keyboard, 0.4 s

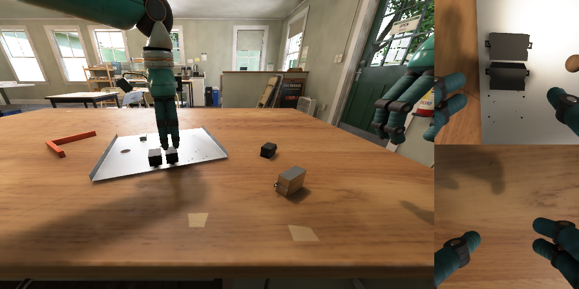R 323 86 242, 0 100 0, -100 0 1, 51, tips 0 -34 145, 12 33 147, -12 33 147. L -118 134 357, 0 100 0, -33 0 95, 79, tips 0 49 145, 12 -47 146, -12 -47 146. Base. Head 0 24. Camera 209, 0 41 91, 100 0 0

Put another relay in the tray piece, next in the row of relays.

R> a9 f3 w8 q8 z7 thumb 0 -5 0 index 0 6 0 middle 0 5 0
